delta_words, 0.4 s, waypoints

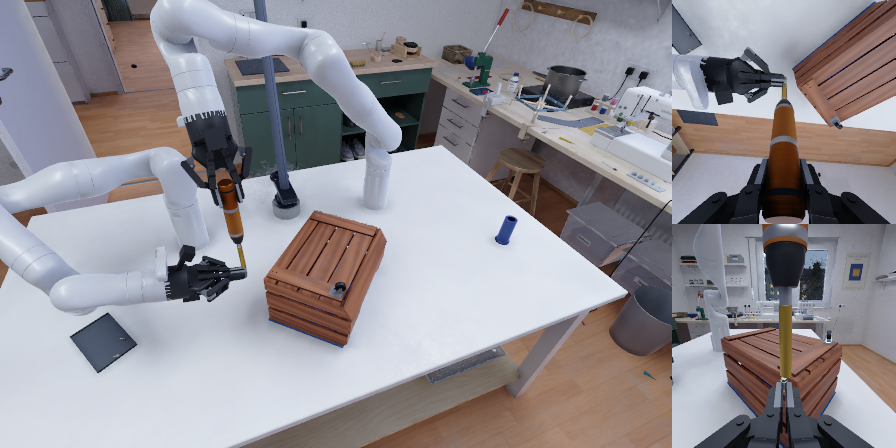R -218 623 553, 93 15 35, 35 0 -94, 2. L -200 397 559, 23 88 -42, 88 0 48, 31. Camera 807, 2 64 77, 100 -3 0

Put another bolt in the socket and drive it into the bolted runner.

R right 0 close 1 L right 1 down 6 away 2 close 30
